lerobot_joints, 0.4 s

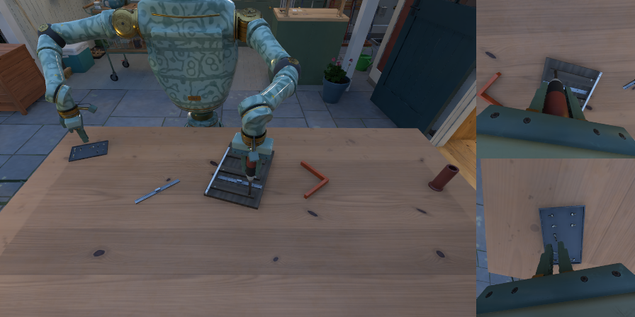R joints 23 85 -43 112 -128 79 -113, 346 -450 58, -1 1 -100, 88 48 0, 11. L joints 82 28 -70 61 109 -114 -127, 614 244 159, 0 0 -100, -26 -97 0, 32. Torso joints 310. Base. Camera 1119 200 690, -72 0 -69, -1 100 1
{"right_j1.pos": 23.0, "right_j2.pos": 84.7, "right_j3.pos": -42.6, "right_j4.pos": 112.4, "right_j5.pos": -128.4, "right_j6.pos": 79.0, "right_j7.pos": -112.9, "right_grip.pos": 10, "left_j1.pos": 82.1, "left_j2.pos": 28.2, "left_j3.pos": -70.1, "left_j4.pos": 61.4, "left_j5.pos": 109.4, "left_j6.pos": -114.3, "left_j7.pos": -127.3, "left_grip.pos": 29, "t1.pos": 309.9, "forward.pos": 0.0, "left.pos": 0.0, "turn_left.pos": 0.0}

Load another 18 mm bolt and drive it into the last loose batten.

{"right_j1.pos": 23.2, "right_j2.pos": 85.0, "right_j3.pos": -42.4, "right_j4.pos": 112.7, "right_j5.pos": -128.2, "right_j6.pos": 79.2, "right_j7.pos": -112.9, "right_grip.pos": 10, "left_j1.pos": 80.9, "left_j2.pos": 28.1, "left_j3.pos": -68.1, "left_j4.pos": 61.6, "left_j5.pos": 108.5, "left_j6.pos": -115.5, "left_j7.pos": -127.0, "left_grip.pos": 20, "t1.pos": 307.6, "forward.pos": 0.0, "left.pos": 0.0, "turn_left.pos": 0.0}
